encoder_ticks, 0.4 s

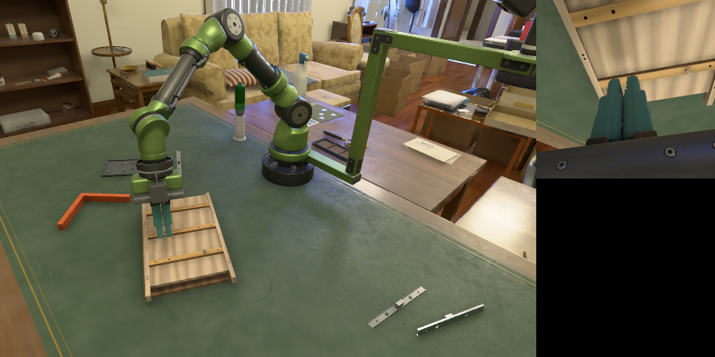R joints 19 39 36 91 -28 56 -63, 488 101 851, 11 24 -97, -90 43 0, 6. Camera 721 629 1331, -60 -60 -53, -73 69 5
2269,2494,2463,3084,1730,2680,1335,6

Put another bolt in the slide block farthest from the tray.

2259,2513,2471,3076,1743,2650,1347,0
